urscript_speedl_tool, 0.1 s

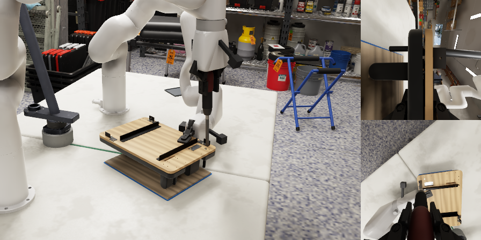R 96 325 986, 6 100 -1, -76 3 -64, 34. L 41 528 1015, -39 2 -92, -2 -100 -1, 24. Camera 610, 2 40 91, 100 -5 0

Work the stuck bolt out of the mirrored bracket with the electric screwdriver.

speedl(in_tool([0.004, 0.011, -0.002, 0.01, -0.03, -0.69]), a=5) # right
rq_move(255) # right
speedl(in_tool([0.000, 0.000, 0.000, 0.00, 0.00, 0.00]), a=5) # left
rq_move(254) # left
